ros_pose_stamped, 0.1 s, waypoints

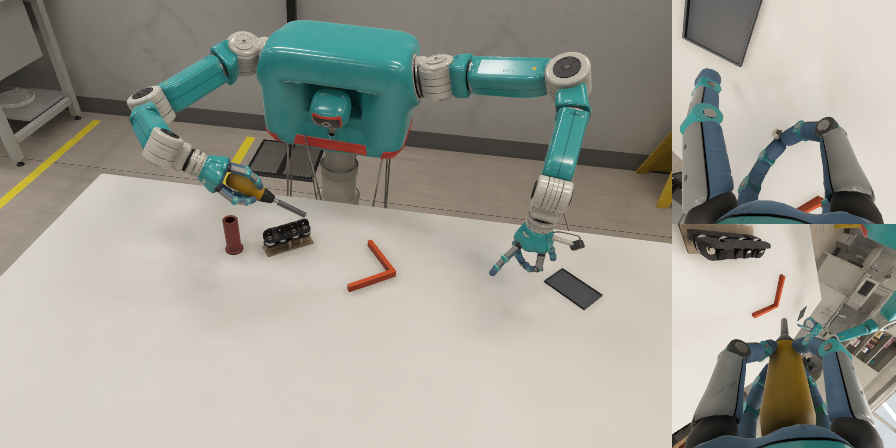R 492 -70 995, -24 82 -51, 14 55 82, 28, tips 0 -19 123, 21 0 122, 0 23 123, -21 0 122. L 392 559 845, -1 -1 -100, 83 56 -1, 0, tips 0 6 110, 83 0 118, 0 -7 111, -83 0 118. Base. Camera 1302 339 1649, -74 -20 -64, -27 96 2
right_pose: {position: {x: 0.4922, y: -0.0701, z: 0.9953}, orientation: {x: -0.004, y: -0.870, z: -0.472, w: 0.140}}
right_gripper: {position: 0.0281}
right_thumb: {thumb_x: 0.0000, thumb_y: -0.0187, thumb_z: 0.1230}
right_index: {index_x: 0.0210, index_y: 0.0000, index_z: 0.1219}
right_middle: {middle_x: 0.0000, middle_y: 0.0228, middle_z: 0.1225}
right_ring: {ring_x: -0.0207, ring_y: 0.0000, ring_z: 0.1219}
left_pose: {position: {x: 0.3916, y: 0.5594, z: 0.8447}, orientation: {x: -0.469, y: -0.883, z: 0.006, w: 0.002}}
left_gripper: {position: 0.0000}
left_thumb: {thumb_x: 0.0000, thumb_y: 0.0060, thumb_z: 0.1104}
left_index: {index_x: 0.0833, index_y: 0.0000, index_z: 0.1179}
left_middle: {middle_x: 0.0000, middle_y: -0.0069, middle_z: 0.1105}
left_ring: {ring_x: -0.0833, ring_y: 0.0000, ring_z: 0.1180}
base: {forward: 0.0000, left: 0.0000, turn_left: 0.000}

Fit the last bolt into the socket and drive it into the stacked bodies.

right_pose: {position: {x: 0.4919, y: -0.0706, z: 0.9962}, orientation: {x: -0.011, y: -0.872, z: -0.470, w: 0.138}}
right_gripper: {position: 0.0134}
right_thumb: {thumb_x: 0.0010, thumb_y: 0.0072, thumb_z: 0.1062}
right_index: {index_x: -0.0139, index_y: -0.0030, index_z: 0.0960}
right_middle: {middle_x: 0.0020, middle_y: -0.0112, middle_z: 0.1005}
right_ring: {ring_x: 0.0124, ring_y: -0.0030, ring_z: 0.0989}
left_pose: {position: {x: 0.3998, y: 0.5305, z: 0.8547}, orientation: {x: -0.586, y: -0.810, z: 0.006, w: 0.001}}
left_thumb: {thumb_x: 0.0000, thumb_y: 0.0043, thumb_z: 0.1093}
left_index: {index_x: 0.0831, index_y: 0.0000, index_z: 0.1182}
left_middle: {middle_x: 0.0000, middle_y: -0.0037, middle_z: 0.1096}
base: {forward: 0.0003, left: 0.0000, turn_left: 0.000}
